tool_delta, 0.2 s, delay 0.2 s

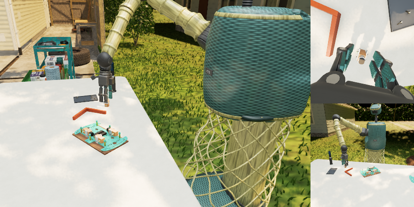R -283 542 1318, -3 100 0, 22 0 97, 56. Base. Camera 599, 1 40 92, 100 -3 0

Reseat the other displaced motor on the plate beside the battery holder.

R494500505499530500500
